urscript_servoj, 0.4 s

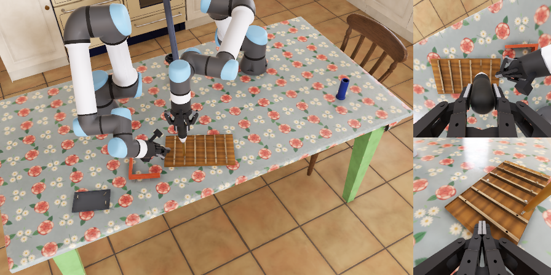R joints -18 16 129 110 50 43, 454 -247 803, -21 74 -64, 96 28 0, 0. L joints 42 36 61 99 89 19, 519 -185 984, 2 -4 -100, -40 -92 3, 36. Camera 1603 -565 2151, -62 28 -73, 42 91 -1
servoj([-0.3160, 0.2713, 2.2496, 1.9195, 0.8779, 0.7519]) # right
rq_move(255) # right
servoj([0.7398, 0.6283, 1.0616, 1.7243, 1.5587, 0.3291]) # left
rq_move(147) # left

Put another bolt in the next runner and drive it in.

servoj([-0.3146, 0.2869, 2.2553, 1.9474, 0.8824, 0.7551]) # right
servoj([0.7400, 0.6281, 1.0614, 1.7245, 1.5584, 0.3302]) # left
rq_move(174) # left
